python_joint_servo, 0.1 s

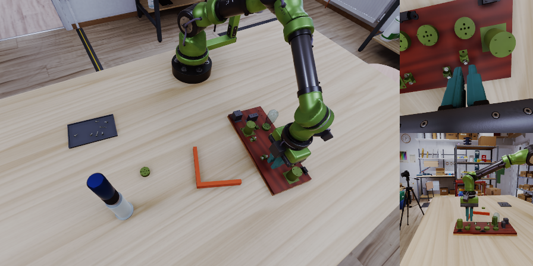R joints -23 54 -42 75 16 76 55, 523 -17 50, 0 0 -100, 98 -17 0, 10. Camera 622 -380 588, -45 34 -83, 52 85 7
arm.servo_j([-0.394, 0.948, -0.741, 1.304, 0.273, 1.335, 0.961])
arm.gripper.move(0.010)

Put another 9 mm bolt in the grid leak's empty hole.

arm.servo_j([-0.379, 0.920, -0.750, 1.313, 0.251, 1.357, 0.943])
arm.gripper.move(0.026)
